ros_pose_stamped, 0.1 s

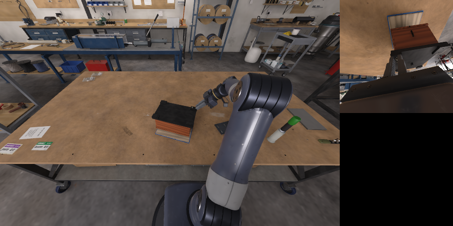R 560 -27 208, 10 62 -78, -99 13 -2, 10. Base. Head 0 45. Camera 22 153 698, 70 0 -71, 0 -100 0
pose: {position: {x: 0.5596, y: -0.0274, z: 0.2085}, orientation: {x: -0.625, y: 0.707, z: 0.211, w: 0.255}}
gripper: {position: 0.0100}
base: {forward: 0.0000, left: 0.0000, turn_left: 0.000}
head: {pan: -0.001, tilt: 0.792}

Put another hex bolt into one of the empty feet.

pose: {position: {x: 0.5595, y: -0.0283, z: 0.2113}, orientation: {x: -0.625, y: 0.707, z: 0.211, w: 0.255}}
